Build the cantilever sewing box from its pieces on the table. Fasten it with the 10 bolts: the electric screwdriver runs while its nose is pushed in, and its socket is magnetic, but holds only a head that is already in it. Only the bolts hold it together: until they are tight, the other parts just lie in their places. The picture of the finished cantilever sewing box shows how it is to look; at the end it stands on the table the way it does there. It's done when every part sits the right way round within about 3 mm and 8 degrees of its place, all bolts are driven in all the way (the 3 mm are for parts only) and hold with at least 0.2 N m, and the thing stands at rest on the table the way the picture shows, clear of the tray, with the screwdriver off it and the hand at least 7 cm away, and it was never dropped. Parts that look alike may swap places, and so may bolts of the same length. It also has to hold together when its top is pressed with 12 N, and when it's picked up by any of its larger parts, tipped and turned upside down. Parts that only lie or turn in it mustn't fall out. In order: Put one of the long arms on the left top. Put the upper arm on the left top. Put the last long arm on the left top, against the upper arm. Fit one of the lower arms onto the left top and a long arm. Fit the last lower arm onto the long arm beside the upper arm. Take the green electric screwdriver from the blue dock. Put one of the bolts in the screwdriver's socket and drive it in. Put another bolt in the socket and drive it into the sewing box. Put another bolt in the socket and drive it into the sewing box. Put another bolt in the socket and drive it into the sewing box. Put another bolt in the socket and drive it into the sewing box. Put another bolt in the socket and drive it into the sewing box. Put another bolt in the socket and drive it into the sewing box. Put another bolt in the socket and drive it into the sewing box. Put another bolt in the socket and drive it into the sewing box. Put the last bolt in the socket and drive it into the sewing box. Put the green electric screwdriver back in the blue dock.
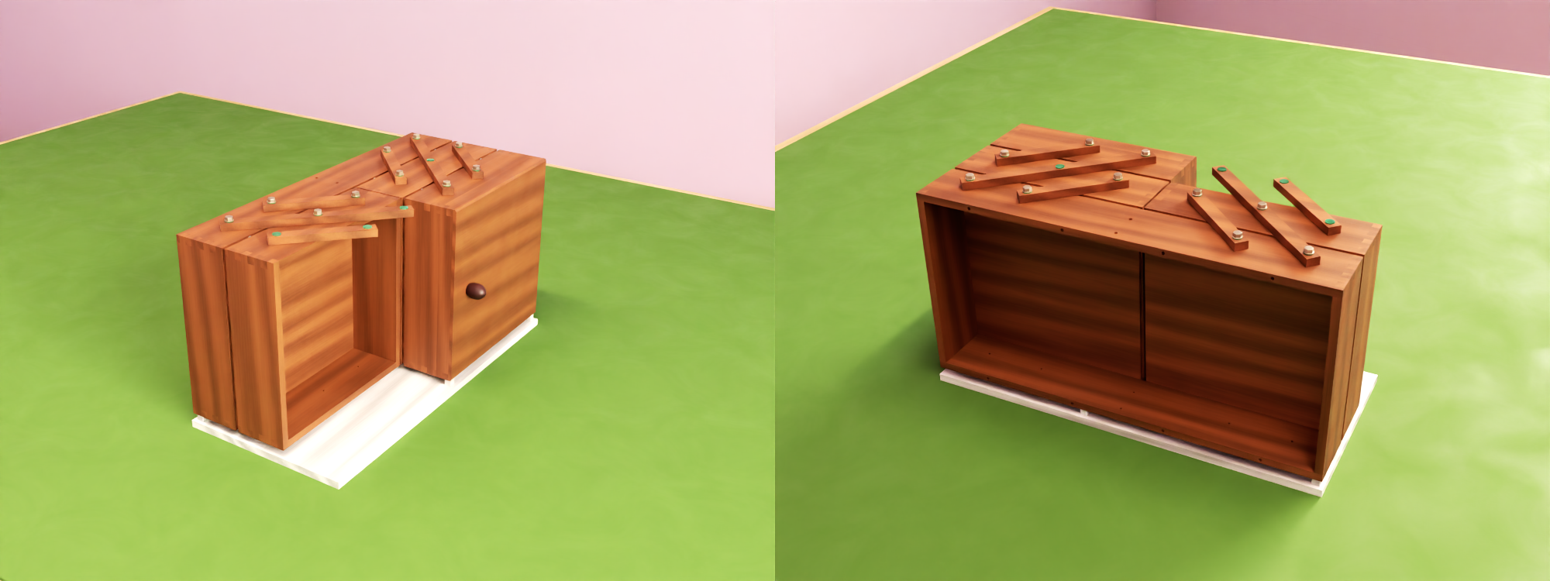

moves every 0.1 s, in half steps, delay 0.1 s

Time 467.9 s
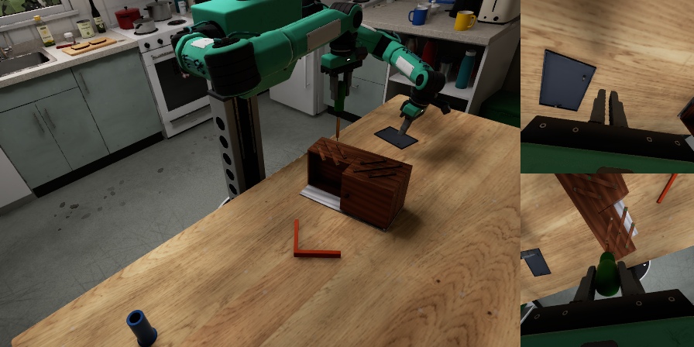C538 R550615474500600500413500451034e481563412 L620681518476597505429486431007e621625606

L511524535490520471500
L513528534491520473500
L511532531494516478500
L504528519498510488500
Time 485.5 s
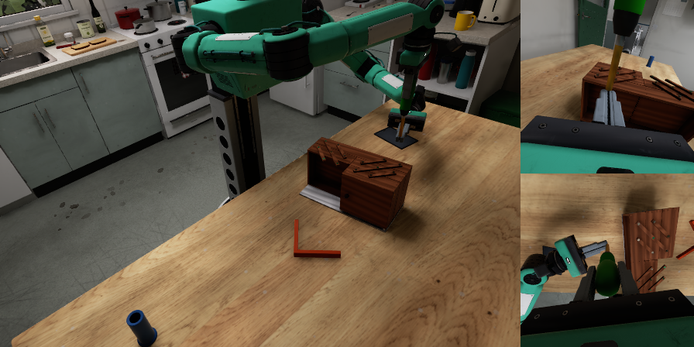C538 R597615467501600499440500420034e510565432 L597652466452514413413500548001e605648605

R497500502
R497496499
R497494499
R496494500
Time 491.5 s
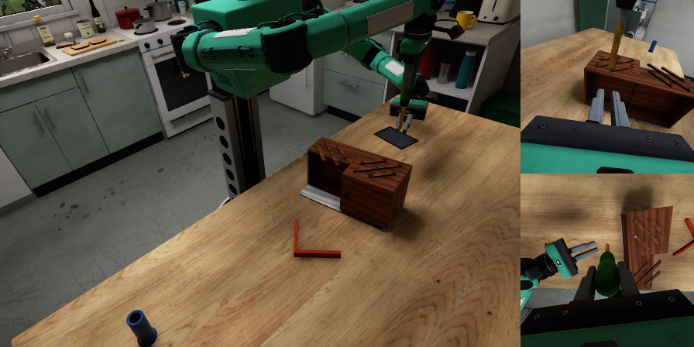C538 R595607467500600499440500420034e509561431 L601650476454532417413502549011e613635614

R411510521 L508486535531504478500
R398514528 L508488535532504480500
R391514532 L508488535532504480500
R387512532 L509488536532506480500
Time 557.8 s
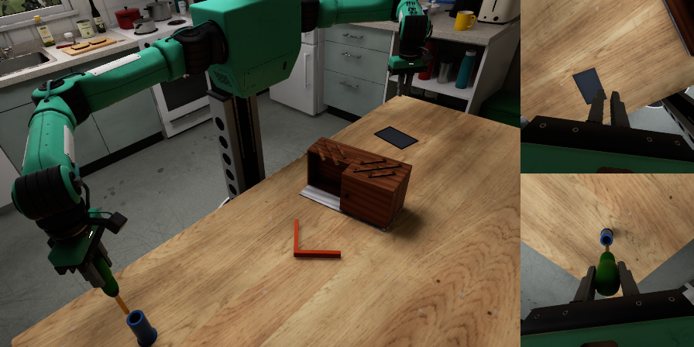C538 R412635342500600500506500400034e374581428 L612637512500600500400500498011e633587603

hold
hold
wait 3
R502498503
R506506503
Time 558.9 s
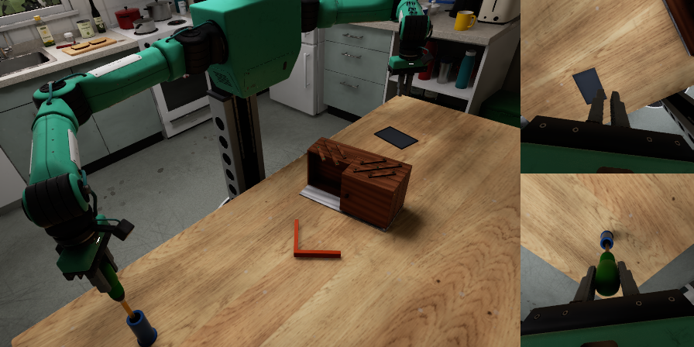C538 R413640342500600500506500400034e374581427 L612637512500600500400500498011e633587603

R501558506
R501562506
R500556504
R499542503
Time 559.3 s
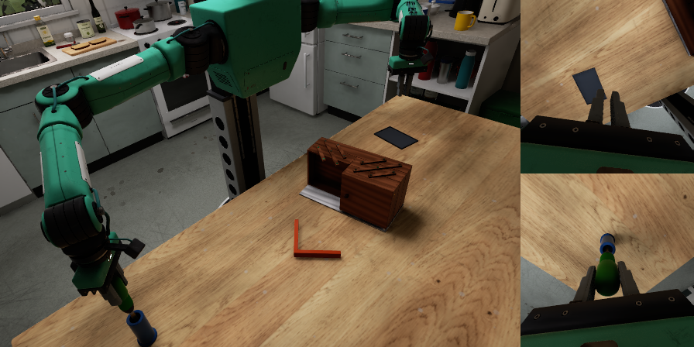C538 R413654343500600500506500400034e375583427 L612637512500600500400500498011e633587603

R499528503
R502520503
R502516503
R502512503
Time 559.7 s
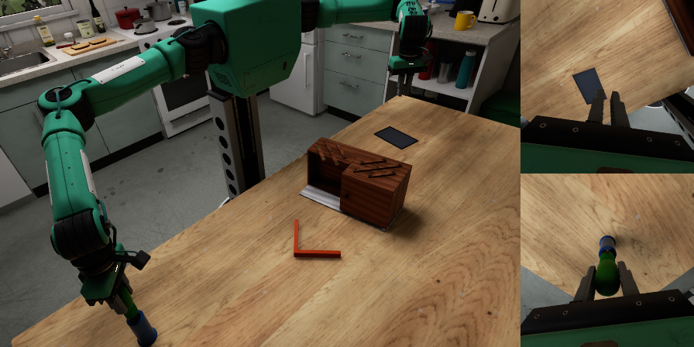C538 R414661343500600500506500400034e376584426 L612637512500600500400500498011e633587603

R500506504
hold
R500496504
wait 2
R500496504
R500498504500500500528
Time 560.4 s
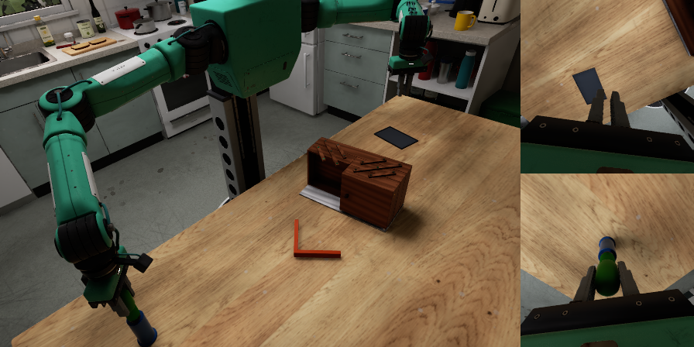C538 R414663343500600500506500400034e376585426 L612637512500600500400500498011e633587603

hold
hold
hold
R501494502
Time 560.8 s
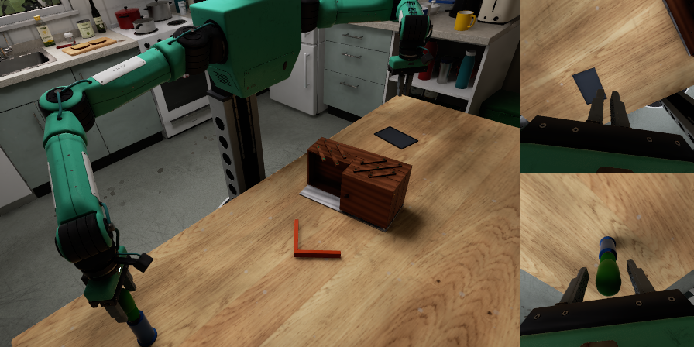C538 R414663343500600500506500400062e376585426 L612637512500600500400500498011e633587603

R501484502
R501470502
R499450503
R499432503
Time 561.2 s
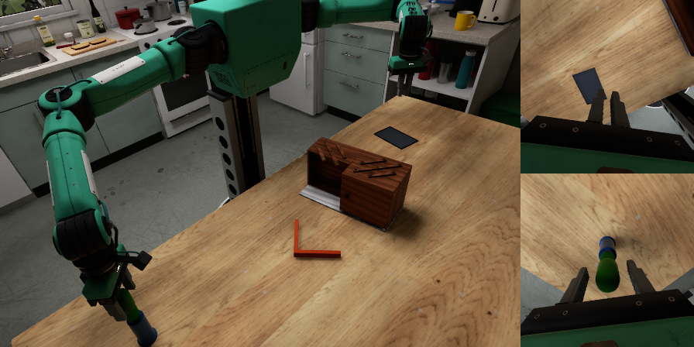C538 R414660343500600500506500400062e376584426 L612637512500600500400500498011e633587603

R504420502
R505420504
R502428503
R498442504
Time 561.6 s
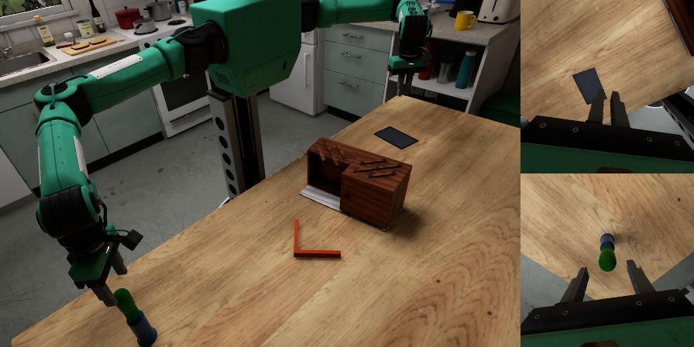C538 R414645343500600499506499400062e374582427 L612637512500600500400500498011e633587603

R497460502
R497474502
R498486501
hold
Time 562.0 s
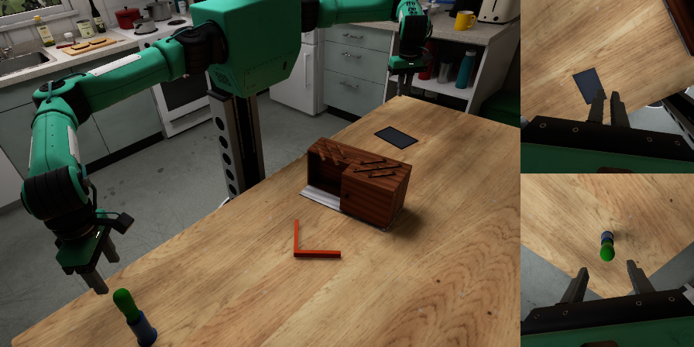C538 R414636343500600500506500400062e374581428 L612637512500600500400500498011e633587603

hold
hold
hold
hold
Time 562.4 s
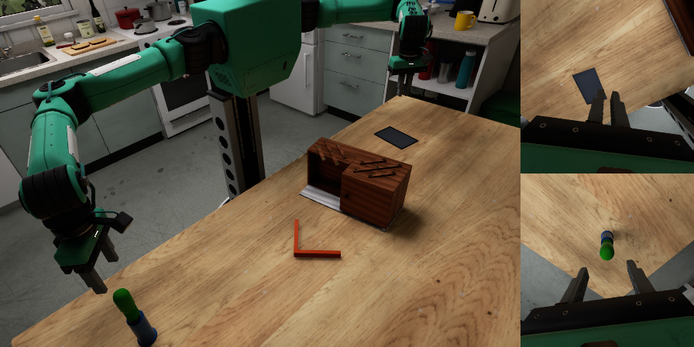C538 R414635343500600500506500400062e374581428 L612637512500600500400500498011e633587603

hold
hold
hold
hold
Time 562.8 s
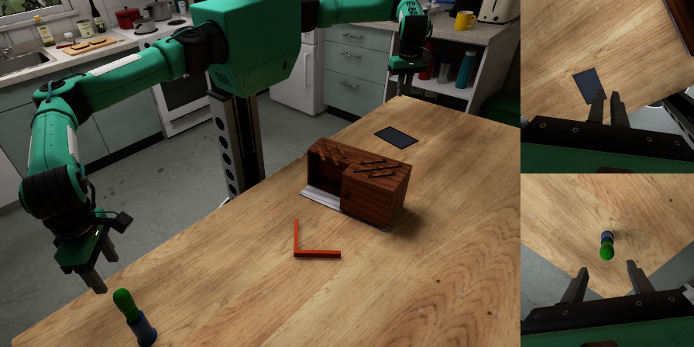C538 R414635343500600500506500400062e374581428 L612637512500600500400500498011e633587603

done
